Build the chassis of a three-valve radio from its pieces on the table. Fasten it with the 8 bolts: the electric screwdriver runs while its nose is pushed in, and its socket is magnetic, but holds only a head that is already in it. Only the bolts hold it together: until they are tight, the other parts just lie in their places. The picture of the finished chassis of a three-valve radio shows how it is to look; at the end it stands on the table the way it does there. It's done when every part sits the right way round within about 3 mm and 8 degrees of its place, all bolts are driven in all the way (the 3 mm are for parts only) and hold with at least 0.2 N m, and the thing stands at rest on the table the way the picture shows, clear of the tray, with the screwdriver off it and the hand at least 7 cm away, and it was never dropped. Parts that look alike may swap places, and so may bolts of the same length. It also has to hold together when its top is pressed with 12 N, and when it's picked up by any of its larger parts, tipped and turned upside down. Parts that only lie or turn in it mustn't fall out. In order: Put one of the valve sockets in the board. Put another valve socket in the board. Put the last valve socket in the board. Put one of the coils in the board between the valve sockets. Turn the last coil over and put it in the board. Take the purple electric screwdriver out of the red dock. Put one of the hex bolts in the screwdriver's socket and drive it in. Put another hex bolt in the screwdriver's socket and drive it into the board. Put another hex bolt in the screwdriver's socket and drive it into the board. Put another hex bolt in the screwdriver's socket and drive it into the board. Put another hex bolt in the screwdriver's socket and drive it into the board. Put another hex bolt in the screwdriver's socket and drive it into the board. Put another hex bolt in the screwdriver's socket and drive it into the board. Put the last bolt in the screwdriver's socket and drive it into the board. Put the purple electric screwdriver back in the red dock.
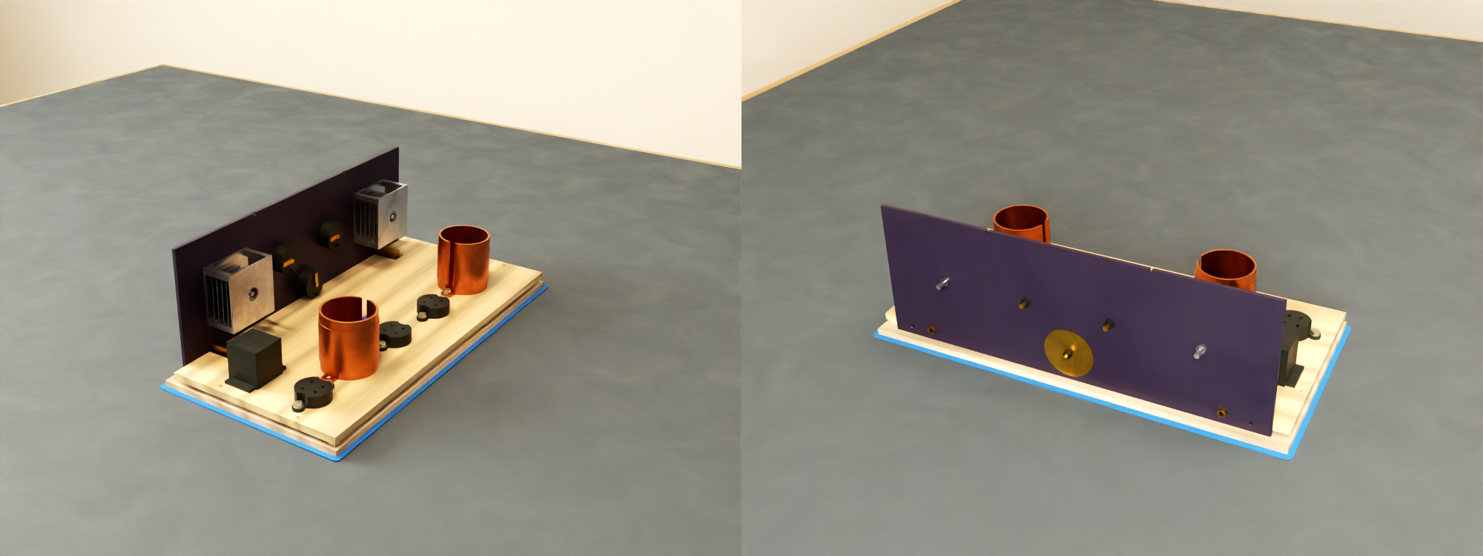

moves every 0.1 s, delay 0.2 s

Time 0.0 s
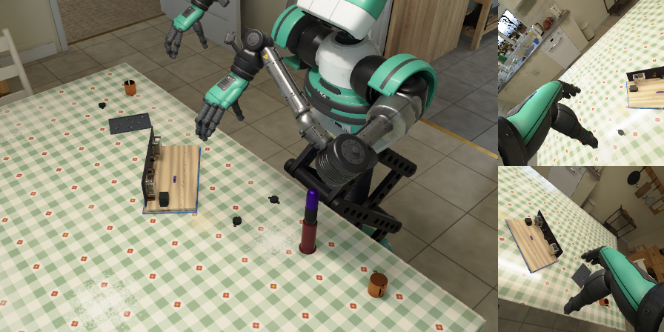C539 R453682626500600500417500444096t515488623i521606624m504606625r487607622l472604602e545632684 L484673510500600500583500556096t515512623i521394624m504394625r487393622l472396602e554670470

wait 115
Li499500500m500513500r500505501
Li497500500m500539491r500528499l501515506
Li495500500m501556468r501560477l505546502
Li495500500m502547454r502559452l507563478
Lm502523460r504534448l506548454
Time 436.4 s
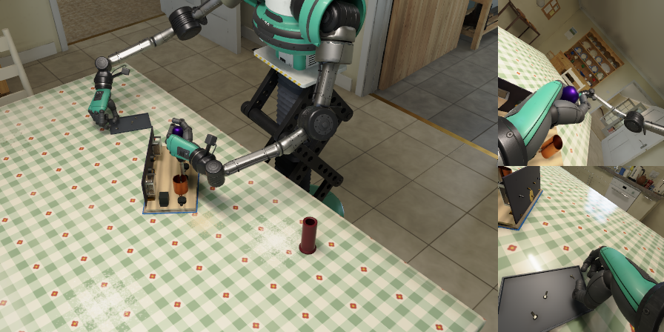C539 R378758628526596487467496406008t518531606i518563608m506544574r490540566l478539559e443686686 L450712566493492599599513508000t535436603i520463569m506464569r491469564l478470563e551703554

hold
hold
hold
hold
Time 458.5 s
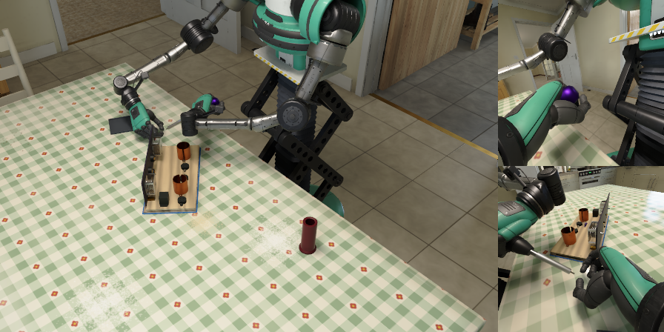C539 R426755614567574505507500400004t518533607i518561608m506543574r490540566l478539559e454697683 L476739625547570553520550416000t535436603i520463569m505464569r491469564l478470562e535705568

R506467492504511505500 L496479479505491492500e508495480
R510460487507517508500 L486477468508486487500
R513455484508521511500 L480476461510482484500
R515453481508523512500 L479474459511481483500
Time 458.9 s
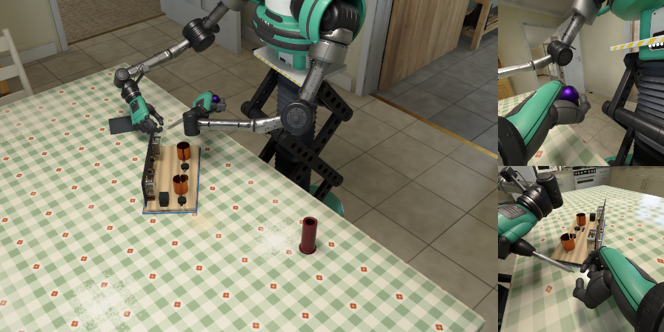C539 R427745611562578501496504400004t518533607i518561608m506543574r490540566l478539559e457699693 L475732619547563561532553421000t535436603i520463569m505464569r491469564l478470562e539703561

R518463480508525513500 L479474458511481482500i502492486
R519477478509527513500 L480474459511481482500
R518489476509527514500 L480474459511480482500
R518495476509527514500 L481473459511480482500
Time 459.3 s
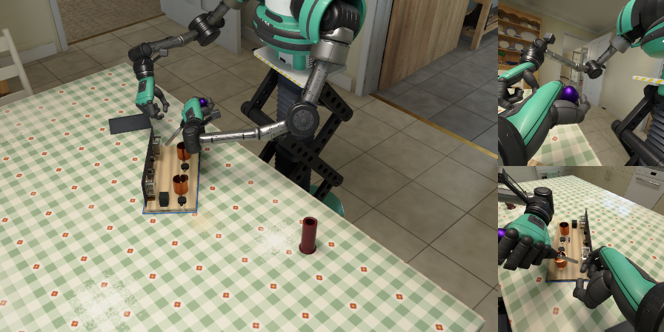C539 R433729603545589492461512409004t518533607i518561608m506543574r490540566l478539559e460699702 L466721602541540582564551443000t535436603i520463569m505464569r491469564l478470562e542702557

R518502476509528514500 L481473459511481482500
R518507475510528514500 L481474460511481482500
R517512476510527514500 L481475461511481483500
R516515477510526514500 L483476462510481484500
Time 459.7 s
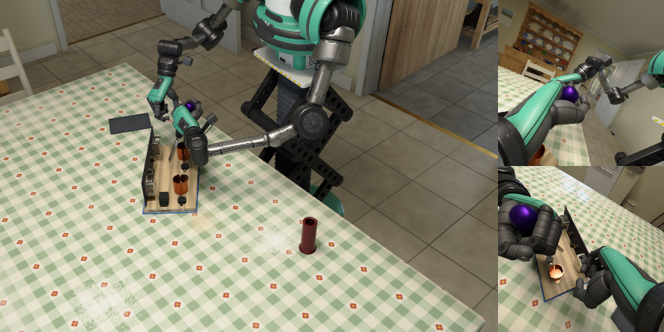C539 R440729592520598491423510437004t518533607i518561608m506543574r490540566l478539559e464704692 L456708584520513597590535476000t535436603i520463569m505464569r491469564l478470562e547702553

R513515481508522512500 L485484466509483485500i501492487
R510511486506516509500 L488494472507486487500
R506507493504509505500 L492507482504492492500
L497518492501496497500
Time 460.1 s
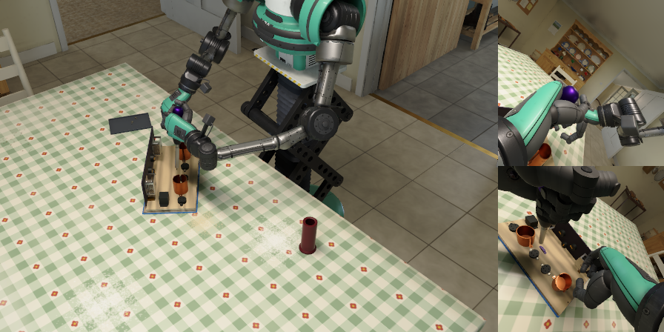C539 R445734584501600498406501465004t518533607i518561608m506543574r490540566l478539559e471708677 L449701569498497600599516503000t535436603i520463569m505464569r491469564l478470562e552701550

R500501500 L499520499
L500515500
L500507500
hold
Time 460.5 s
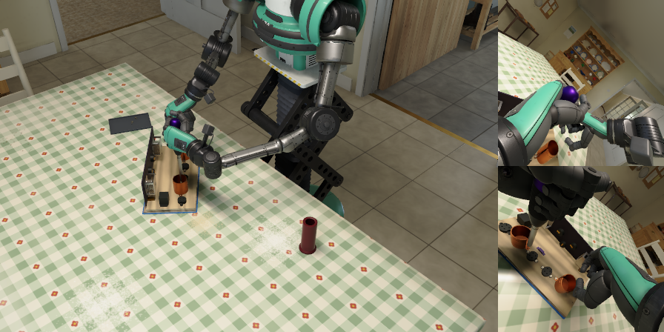C539 R445735584500600500405500468004t518533607i518561608m506543574r490540566l478539559e471708675 L448707567494495600599513506000t535436603i520463569m505464569r491469564l478470562e551702552

L500500501
hold
Lr498490491
hold
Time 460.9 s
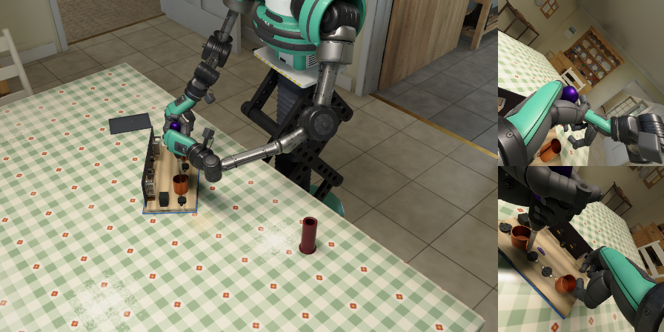C539 R446735583500600500405500468004t518533607i518561608m506543574r490540566l478539559e471708675 L448708567494496600599513506000t535436603i520463569m505464569r491469564l478470562e551702552

hold
hold
Li500492486
hold
Lr499490491
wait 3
Li501492486
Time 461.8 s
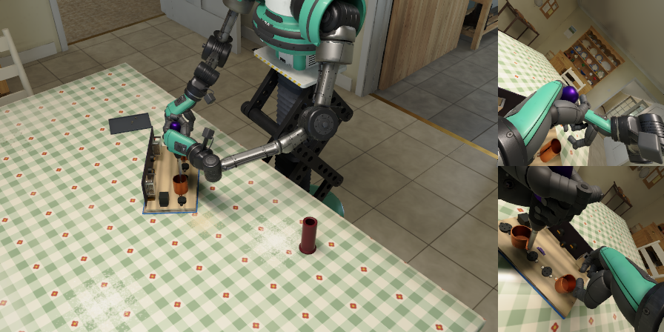C539 R446735583500600500405500468004t518533607i518561608m506543574r490540566l478539559e471708675 L448708567494496600599513506000t535436603i519463569m505464569r491469564l478470562e551702552

hold
hold
hold
hold
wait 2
